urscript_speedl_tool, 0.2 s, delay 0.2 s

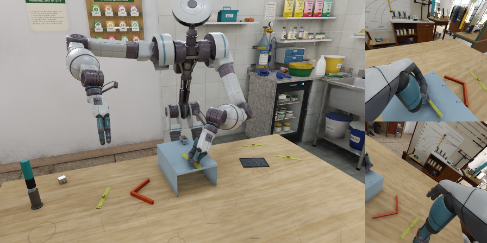R -344 443 988, 0 100 0, 33 0 -94, 119, tips 21 -13 152, 30 130 154, 6 130 154. L 25 603 1021, -57 82 6, -8 -13 99, 0, tips 24 -54 129, 27 -69 138, 9 -56 78. Base. Camera 752, 0 37 93, 100 1 0

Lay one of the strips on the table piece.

speedl(in_tool([0.000, 0.000, 0.000, 0.00, 0.00, 0.00]), a=5) # right
rq_move(0) # right
set_thumb([0.000, 0.000, 0.000]) # right
set_index([0.000, 0.000, 0.000]) # right
set_middle([0.000, 0.000, 0.000]) # right
speedl(in_tool([0.001, 0.013, 0.000, 0.08, 0.11, 0.07]), a=5) # left
rq_move(255) # left
set_thumb([0.000, 0.000, 0.000]) # left
set_index([0.000, 0.000, 0.000]) # left
set_middle([0.000, 0.000, 0.000]) # left
set_base([0.000, 0.000, 0.00])
